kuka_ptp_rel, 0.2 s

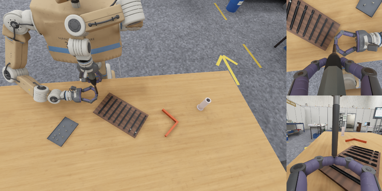R joints 24 30 -50 101 -35 18 120, 318 31 848, 6 100 -4, 100 -6 -1, 0, tips 0 -7 130, 0 6 130. L joints 134 -6 -104 93 -70 43 -88, 318 26 991, -4 3 -100, -15 -99 -2, 23, tips 0 19 145, 0 -21 146. Torso joints 421. Base. Camera 785 117 1637, -46 21 -86, 20 97 12

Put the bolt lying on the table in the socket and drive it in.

R: PTP_REL {A1 0.09, A2 -0.01, A3 0.10, A4 0.24, A5 -0.05, A6 -0.20, A7 0.25}
L: GRIP(7.9)
